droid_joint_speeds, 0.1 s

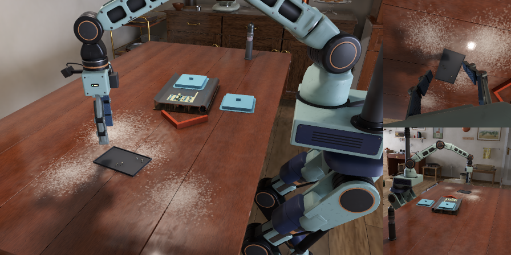R joints -26 52 2 64 -1 64 2, 596 282 115, 0 0 -100, 43 -90 0, 91. Torso joints 305. Base. Camera 111 928 554, 29 -82 -49, -94 -33 0

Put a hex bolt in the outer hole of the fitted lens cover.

[0.09, -0.04, 0.17, 0.10, -0.09, -0.06, -0.59, 0.58, 0.000, 0.000, 0.000, 0.00]
